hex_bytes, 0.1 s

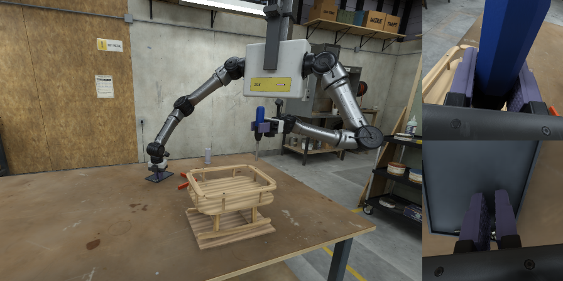R -289 501 1066, 3 98 17, 99 0 -17, 10. L 190 144 787, -84 1 -54, -54 0 84, 32. Base. Camera 519, 1 25 97, 100 -3 0

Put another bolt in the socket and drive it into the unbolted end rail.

800800800800800800ED0800800800800800800C9A800800800
